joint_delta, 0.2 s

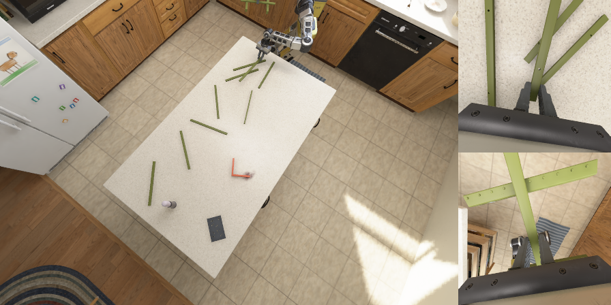R joints 111 32 -108 109 105 -78 73, 400 -102 152, 0 -1 -100, 0 -100 1, 17. L joints -43 86 35 118 72 -83 84, 343 451 72, 10 17 -98, 84 -54 -1, 17. Torso joints 334. Base. Camera 540 1716 1364, -1 -30 -95, -100 -9 4

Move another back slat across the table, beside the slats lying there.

R499500500499501500499483 L462642471446569633414483 T501 B500500500
